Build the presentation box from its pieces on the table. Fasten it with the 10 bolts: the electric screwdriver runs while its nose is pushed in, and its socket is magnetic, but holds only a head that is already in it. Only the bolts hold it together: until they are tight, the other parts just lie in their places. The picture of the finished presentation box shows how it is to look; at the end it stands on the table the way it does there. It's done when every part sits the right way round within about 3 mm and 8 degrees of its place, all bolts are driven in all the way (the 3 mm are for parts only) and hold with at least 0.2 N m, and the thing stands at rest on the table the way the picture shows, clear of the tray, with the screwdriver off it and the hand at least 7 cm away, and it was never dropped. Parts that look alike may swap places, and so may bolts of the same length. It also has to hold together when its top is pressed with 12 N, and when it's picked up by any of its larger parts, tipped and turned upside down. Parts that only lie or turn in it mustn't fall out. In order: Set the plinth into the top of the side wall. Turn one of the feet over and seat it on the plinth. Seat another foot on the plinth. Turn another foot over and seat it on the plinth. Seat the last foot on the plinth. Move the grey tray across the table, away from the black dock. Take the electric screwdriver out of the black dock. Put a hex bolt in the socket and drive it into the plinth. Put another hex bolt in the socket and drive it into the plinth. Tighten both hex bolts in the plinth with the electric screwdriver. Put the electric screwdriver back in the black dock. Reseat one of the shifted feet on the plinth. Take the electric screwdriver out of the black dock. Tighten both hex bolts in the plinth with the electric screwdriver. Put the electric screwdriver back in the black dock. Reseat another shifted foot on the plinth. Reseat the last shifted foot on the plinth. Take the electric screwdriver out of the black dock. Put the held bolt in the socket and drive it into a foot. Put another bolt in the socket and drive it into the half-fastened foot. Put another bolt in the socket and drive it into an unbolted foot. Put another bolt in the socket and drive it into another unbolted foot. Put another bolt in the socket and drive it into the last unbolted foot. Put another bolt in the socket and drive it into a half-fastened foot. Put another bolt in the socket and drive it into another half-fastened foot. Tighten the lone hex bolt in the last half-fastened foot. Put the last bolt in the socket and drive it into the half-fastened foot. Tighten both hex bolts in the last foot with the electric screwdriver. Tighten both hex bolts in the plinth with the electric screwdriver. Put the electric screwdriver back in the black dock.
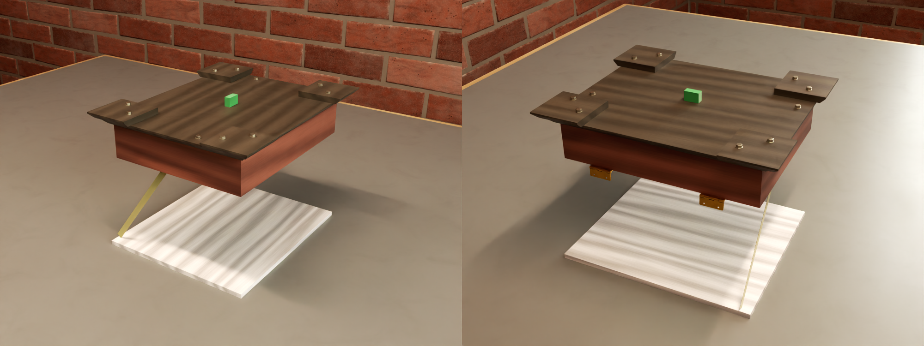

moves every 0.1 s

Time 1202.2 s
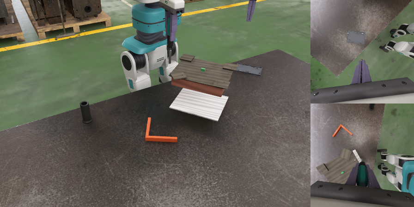C537 R517624533501600499453501588027e442563528 L635640637500600501401500515002e621593707

hold
hold
hold
hold
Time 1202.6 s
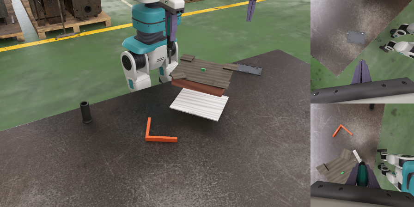C537 R517624533501600499453501588027e442563528 L635640637500600501401500515002e621593707

hold
hold
hold
hold
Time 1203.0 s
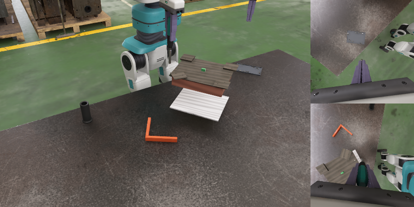C537 R517624533501600499453501588027e442563528 L635640637500600501401500515002e621593707

hold
hold
hold
hold
